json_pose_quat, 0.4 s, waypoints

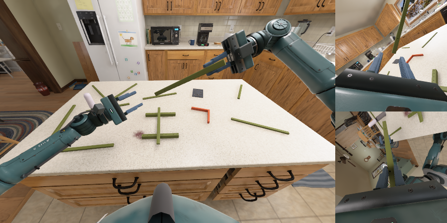R 481 -152 401, -16 89 -43, -35 -45 -82, 17. L 521 113 264, 55 -82 15, -45 -44 -78, 45. Base. Head -2 39. Camera 115 -3 521, 78 -3 -63, -4 -100 0
{"right": {"position": [0.481, -0.152, 0.401], "rotation": [0.511, -0.837, 0.112, 0.164], "gripper": 0.017}, "left": {"position": [0.521, 0.113, 0.264], "rotation": [0.031, 0.384, -0.528, 0.757], "gripper": 0.045}, "base": [0.000, 0.000, 0.000], "head": [-0.037, 0.678]}

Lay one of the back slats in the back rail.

{"right": {"position": [0.481, -0.148, 0.409], "rotation": [0.532, -0.813, 0.121, 0.202], "gripper": 0.008}, "left": {"position": [0.521, 0.105, 0.264], "rotation": [0.034, 0.340, -0.543, 0.767]}}
